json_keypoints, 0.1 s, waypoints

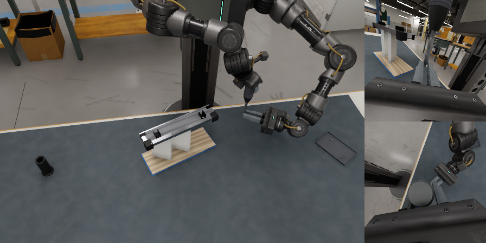R 436 208 292, -37 38 -85, 71 70 1, 37. L 440 218 133, -26 -97 0, -97 26 0, 11. Base. Camera 1267 30 1099, -62 -6 -78, -10 99 1
{"right": {"points": [480.1, 162.9, 393.9, 415.9, 187.7, 291.5, 456.5, 228.1, 291.8]}, "left": {"points": [471.4, 333.6, 132.2, 425.3, 221.7, 132.6, 454.9, 213.7, 132.7]}, "base": [0.0, 0.0, 0.000]}

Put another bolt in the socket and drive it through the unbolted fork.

{"right": {"points": [480.4, 162.0, 403.4, 419.5, 191.3, 301.5, 452.9, 224.5, 301.9]}, "left": {"points": [470.7, 338.6, 123.1, 426.1, 226.3, 122.6, 453.0, 219.1, 122.7]}, "base": [0.0, 0.0, 0.001]}
